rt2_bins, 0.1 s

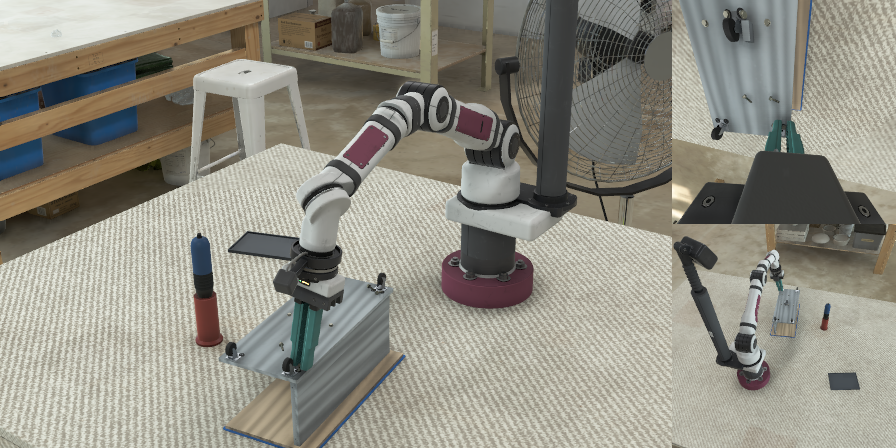R 569 27 143, 11 -12 -99, -8 99 -13, 7. Camera 1475 824 887, -71 -57 -41, -61 79 -3

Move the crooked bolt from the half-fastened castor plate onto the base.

0 128 128 129 128 128 128 232
